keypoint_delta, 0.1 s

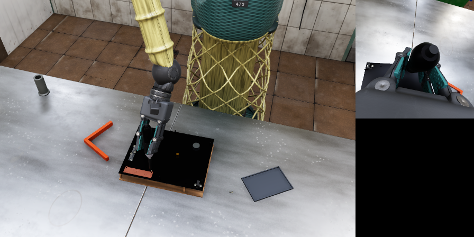R -95 807 648, -26 76 -59, -91 2 42, 29. Base. Camera 1762, 0 73 69, 100 0 0

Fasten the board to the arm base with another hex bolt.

R501502500473501513526500488 B500500500
